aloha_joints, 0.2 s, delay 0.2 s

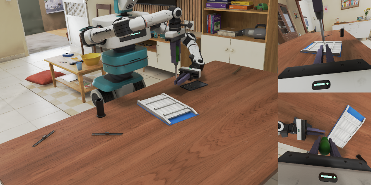R joints 104 0 -86 79 -76 96 -112, 419 71 224, 0 0 -100, 21 -98 0, 35. L joints 26 59 -57 102 157 -40 70, 418 80 87, 20 -97 -10, -98 -20 1, 11. Torso joints 303. Base. Camera 1553 -1097 722, -73 57 -39, 64 77 -7
[0.450, 1.024, -0.991, 1.781, 2.745, -0.697, 1.226, 0.08, 1.821, -0.005, -1.506, 1.377, -1.335, 1.679, -1.950, 0.27, 0.303, 0.000, 0.000, 0.000]

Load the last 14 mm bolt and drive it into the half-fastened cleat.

[0.413, 1.034, -0.947, 1.789, 2.715, -0.709, 1.247, 0.11, 1.813, 0.025, -1.510, 1.417, -1.340, 1.672, -1.942, 0.00, 0.304, 0.000, 0.000, 0.000]
